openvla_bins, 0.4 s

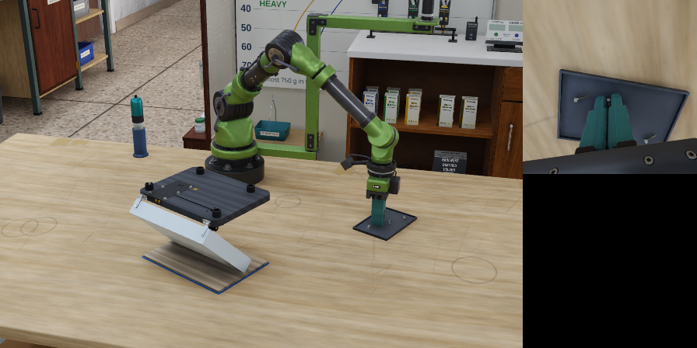R 287 110 1798, 1 92 40, 33 -38 87, 6. Camera 840, -1 -92 -40

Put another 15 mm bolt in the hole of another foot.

128 125 126 128 128 128 0
